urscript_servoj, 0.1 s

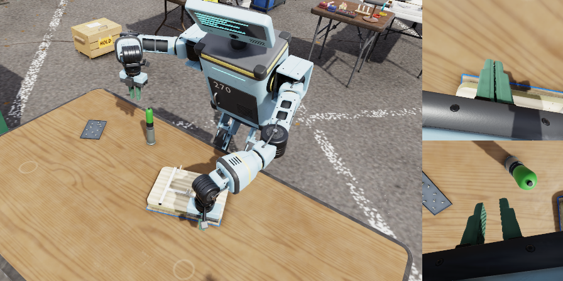R joints 102 69 -63 123 95 -106 39, 398 -331 259, -1 -1 -100, -26 97 0, 20. L joints 105 21 -91 41 88 -81 43, 669 260 95, -1 0 -100, 38 -93 0, 1. Torso joints 429. Base. Camera 1250 624 1094, -64 -40 -65, -58 81 7
servoj([1.7788, 1.2002, -1.1021, 2.1553, 1.6557, -1.8455, 0.6824]) # right
rq_move(208) # right
servoj([1.8387, 0.3582, -1.5840, 0.7207, 1.5278, -1.4183, 0.7542]) # left
rq_move(254) # left
set_torso([0.429])
set_base([0.000, 0.000, 0.0000])

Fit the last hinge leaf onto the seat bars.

servoj([1.7794, 1.1975, -1.1026, 2.1543, 1.6552, -1.8468, 0.6843]) # right
servoj([1.8380, 0.3569, -1.5834, 0.7158, 1.5286, -1.4179, 0.7505]) # left
rq_move(255) # left
set_base([0.003, -0.031, 0.0003])
